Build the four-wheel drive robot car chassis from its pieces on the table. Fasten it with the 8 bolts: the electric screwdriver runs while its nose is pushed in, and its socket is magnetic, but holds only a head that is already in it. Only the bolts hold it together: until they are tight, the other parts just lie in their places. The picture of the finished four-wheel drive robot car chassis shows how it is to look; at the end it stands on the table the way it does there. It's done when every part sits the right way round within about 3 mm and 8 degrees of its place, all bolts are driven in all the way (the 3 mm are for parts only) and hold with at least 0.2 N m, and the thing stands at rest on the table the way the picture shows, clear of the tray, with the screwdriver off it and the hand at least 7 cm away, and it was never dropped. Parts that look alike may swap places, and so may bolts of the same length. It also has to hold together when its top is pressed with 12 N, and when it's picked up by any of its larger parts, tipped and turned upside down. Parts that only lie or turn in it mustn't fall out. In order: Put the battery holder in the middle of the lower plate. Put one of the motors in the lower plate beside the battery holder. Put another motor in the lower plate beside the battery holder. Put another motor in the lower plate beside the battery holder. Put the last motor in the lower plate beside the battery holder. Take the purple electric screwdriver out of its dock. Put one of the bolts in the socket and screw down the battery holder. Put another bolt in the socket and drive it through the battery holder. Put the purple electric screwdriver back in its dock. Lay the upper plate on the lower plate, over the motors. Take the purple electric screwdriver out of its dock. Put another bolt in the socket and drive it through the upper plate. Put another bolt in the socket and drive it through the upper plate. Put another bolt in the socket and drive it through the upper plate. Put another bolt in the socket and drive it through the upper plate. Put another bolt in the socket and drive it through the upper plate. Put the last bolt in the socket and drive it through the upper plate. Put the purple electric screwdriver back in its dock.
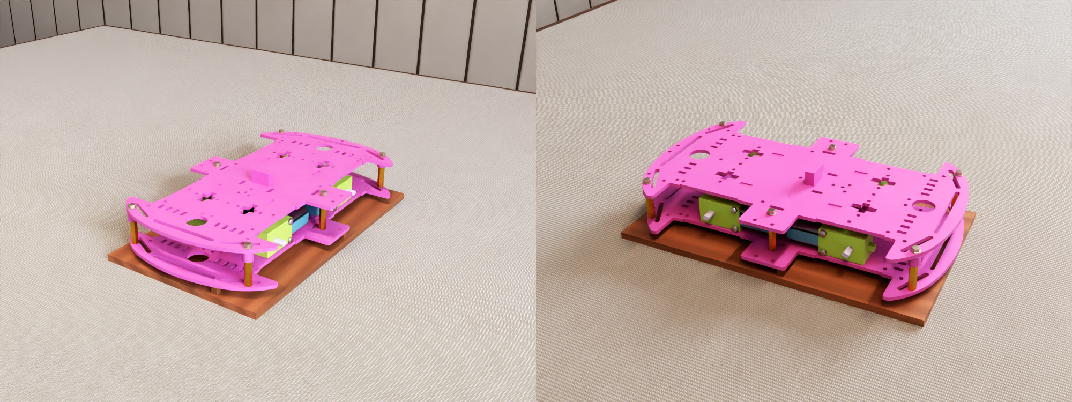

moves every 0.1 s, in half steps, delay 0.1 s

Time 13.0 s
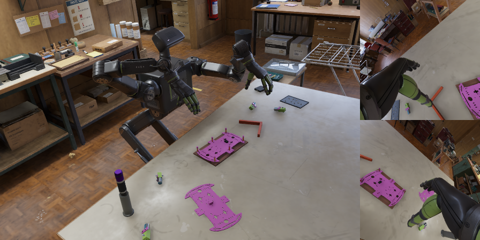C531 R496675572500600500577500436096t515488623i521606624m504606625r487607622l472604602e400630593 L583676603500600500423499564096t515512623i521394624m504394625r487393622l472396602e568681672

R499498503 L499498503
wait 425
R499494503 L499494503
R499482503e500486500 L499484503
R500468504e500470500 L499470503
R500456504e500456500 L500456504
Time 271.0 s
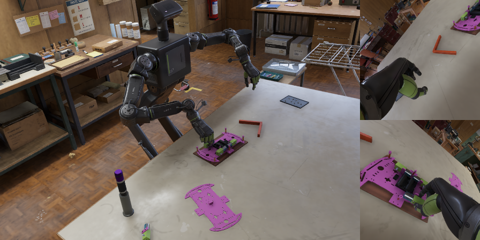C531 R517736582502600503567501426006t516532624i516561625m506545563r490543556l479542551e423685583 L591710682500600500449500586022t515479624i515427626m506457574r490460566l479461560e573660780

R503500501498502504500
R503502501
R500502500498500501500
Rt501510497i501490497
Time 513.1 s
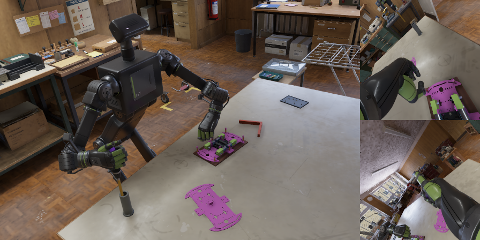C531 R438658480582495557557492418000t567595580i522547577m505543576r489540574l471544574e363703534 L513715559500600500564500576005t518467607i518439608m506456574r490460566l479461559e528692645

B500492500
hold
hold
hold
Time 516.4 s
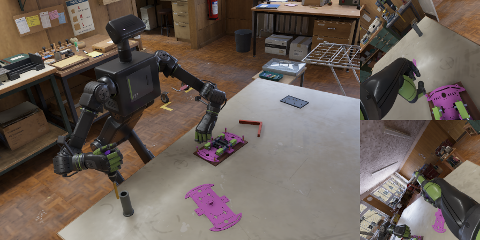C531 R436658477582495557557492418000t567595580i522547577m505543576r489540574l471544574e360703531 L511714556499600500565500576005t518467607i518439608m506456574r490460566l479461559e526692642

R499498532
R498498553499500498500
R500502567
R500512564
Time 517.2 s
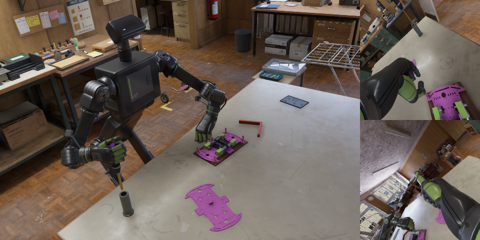C531 R436662494582495557557491418000t567595580i522547577m505543576r489540574l471544574e357711544 L511714556499600500565500576005t518467607i518439608m506456574r490460566l479461559e526692642

hold
hold
R499496503
hold
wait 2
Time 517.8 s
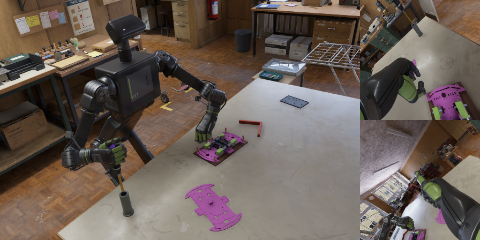C531 R436663494581494558557490419000t567595580i522547577m505543576r489540574l471544574e358712545 L511714556499600500565500576005t518467607i518439608m506456574r490460566l479461559e526692642

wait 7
R500502504
R502510503499500503500
R502522503
R500532504
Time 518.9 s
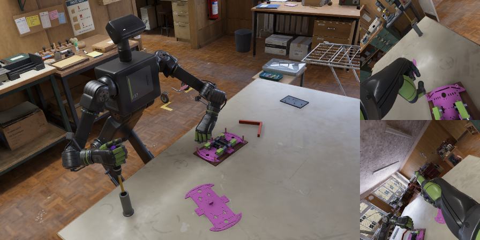C531 R436665494581495558557491419000t567595580i522547577m505543576r489540574l471544574e358712545 L511714556499600500565500576005t518467607i518439608m506456574r490460566l479461559e526692642

R500542504
R499548503
R499550503
R502548503
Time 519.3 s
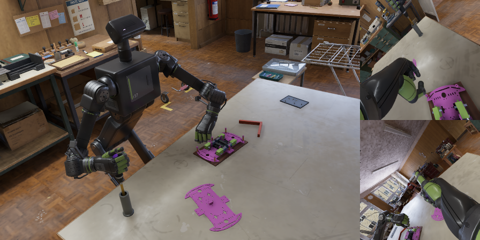C531 R436674494581495558557491418000t567595580i522547577m505543576r489540574l471544574e360715549 L511714556499600500565500576005t518467607i518439608m506456574r490460566l479461559e526692642

R502548503
R502548503
R501538502
R499526503
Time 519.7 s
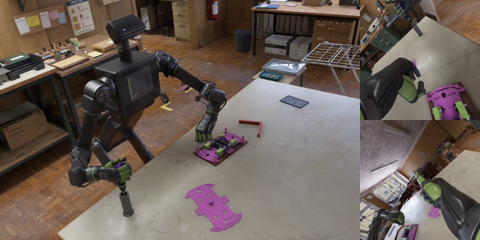C531 R437687494581495558557491418000t567595580i522547577m505543576r489540574l471544574e362718554 L511714556499600500565500576005t518467607i518439608m506456574r490460566l479461559e526692642

R499510503
hold
R499496503
hold
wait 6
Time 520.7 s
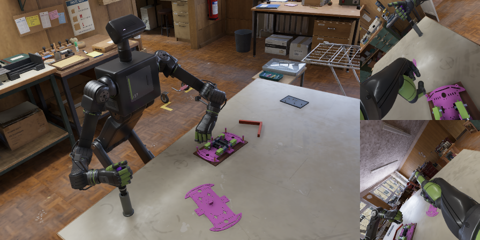C531 R437690494581495558557491418000t567595580i522547577m505543576r489540574l471544574e363719555 L511714556499600500565500576005t518467607i518439608m506456574r490460566l479461559e526692642

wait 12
R499502503
R498506501
R498508501
R498508501
R498508501
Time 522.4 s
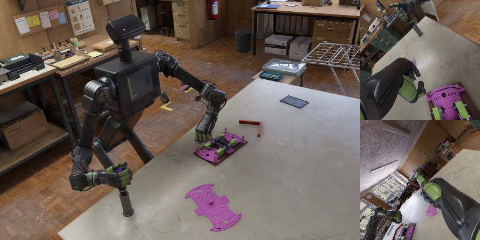C531 R437691494581495558557491419000t567595580i522547577m505543576r489540574l471544574e363719555 L511714556499600500565500576005t518467607i518439608m506456574r490460566l479461559e526692642

R498506501
R499504503
hold
R499496503
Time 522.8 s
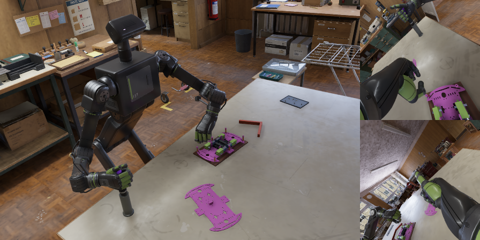C531 R436693493581495558557491418000t567595580i522547577m505543576r489540574l471544574e364720556 L511714556499600500565500576005t518467607i518439608m506456574r490460566l479461559e526692642

R498496501
hold
hold
hold
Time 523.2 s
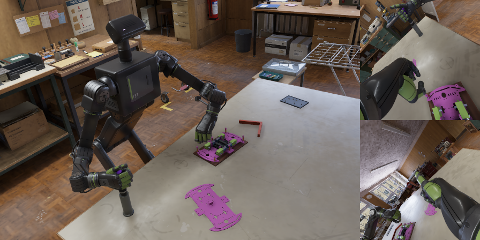C531 R437693493581495558557491418000t567595580i522547577m505543576r489540574l471544574e364720556 L511714556499600500565500576005t518467607i518439608m506456574r490460566l479461559e526692642

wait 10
R499498503500500500500m500500496
Ri500502501m500502502r500502502l500502502
R498498501i500508513m500514521r499513515l500507507
Ri501524524m500535533r498531529l499518514
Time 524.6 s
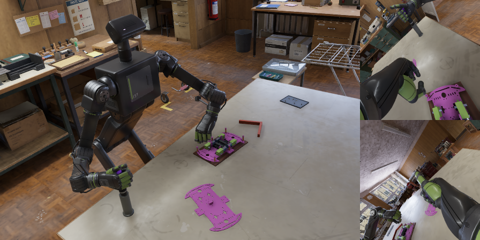C531 R436693493582494558557491418000t567595580i522547579m505543577r489541576l471545575e364720556 L511714556499600500565500576005t518467607i518439608m506456574r490460566l479461559e526692642

Ri501532524r498535527l498519513
Ri501525515m500524514r499526516
Rt499500500i501513505m500513505r500513505l498508504
Ri501504501m500508502r500504501l498505502
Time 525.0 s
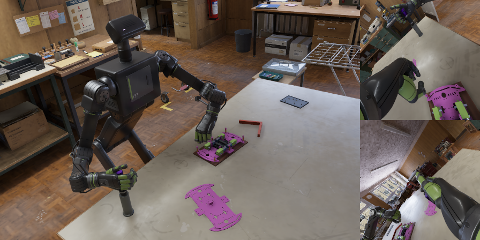C531 R436693493582495558557491418000t565595580i523576604m505576609r487574605l470563589e364720555 L511714556499600500565500576005t518467607i518439608m506456574r490460566l479461559e526692642

Rl499504501
Rt499500500i500501500
hold
R497498499
R492498491t499501500
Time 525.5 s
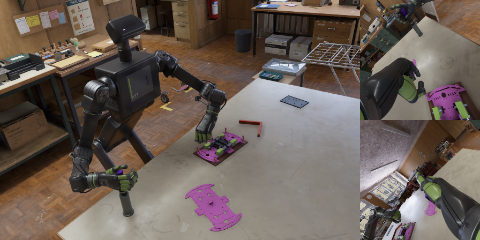C531 R436693493582495558557491418000t564596580i523580605m505584611r487578606l468569591e364720556 L511714556499600500565500576005t518467607i518439608m506456574r490460566l479461559e526692642

R487496483
R483496477t501500500
R482496469
R482496457
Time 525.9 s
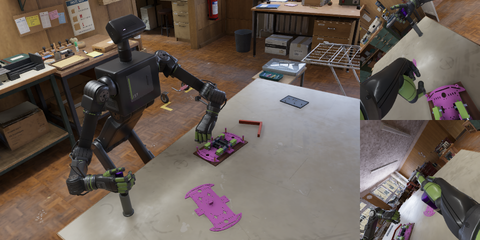C531 R434693490581495558557491418000t563596580i523580605m505584611r487578606l468569591e363718553 L511714556499600500565500576005t518467607i518439608m506456574r490460566l479461559e526692642

R481496448
R480498442
R478498436
R475496431
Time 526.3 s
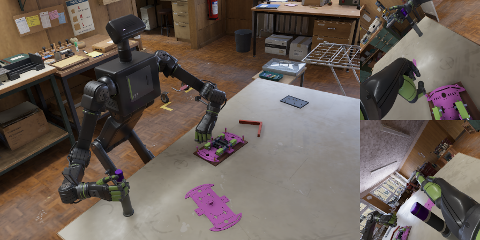C531 R430693479581494558557491418000t564596580i523580605m505584611r487578606l468569591e365714543 L511714556499600500565500576005t518467607i518439608m506456574r490460566l479461559e526692642

R475496435
R479498445
R485498462
R492496479
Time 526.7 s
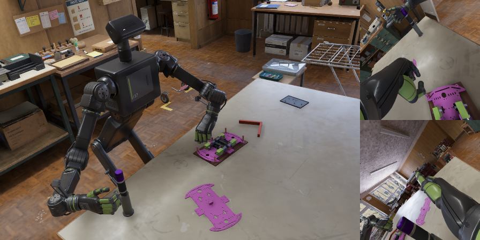C531 R425693465581494558557491419000t564596580i523580605m505584611r487578606l468569591e368705530 L511714556500600500565500576005t518467607i518439608m506456574r490460566l479461559e526692642

R496496490
hold
hold
hold
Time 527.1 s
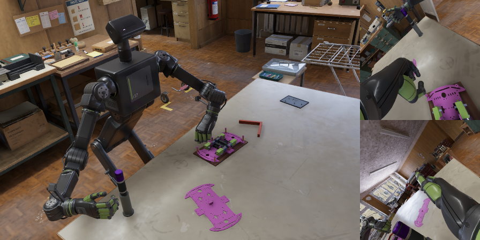C531 R423693460581495558557491418000t564596580i523580605m505584611r487578606l468569591e369702527 L511714556499600500565500576005t518467607i518439608m506456574r490460566l479461559e526692642

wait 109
Rt506493505i499502505m500497499
Rt512466522i497510515m500485494r500491497l500497499
Rt498434539i495519519m500469484r501478489l503485494
Rt462412540i493520513m501465473r502465472l507475482
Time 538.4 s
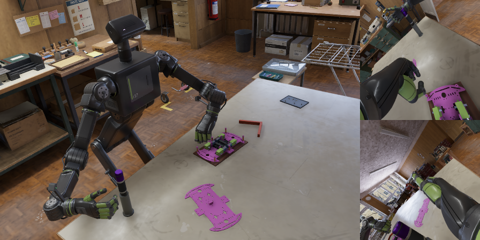C531 R423693460582495558557491418000t573579592i521587616m505575608r487574604l468567590e369702527 L511714556499600500565500576005t518467607i518439608m506456574r490460566l479461559e526692642

Rt446426526i495511505m502476474r503470468l509476475
Rt451451507i497506499r502484475l508485476
Rt477476497i499502499r501496488l506495486
Rt489489497m500498494r501499493l502498493
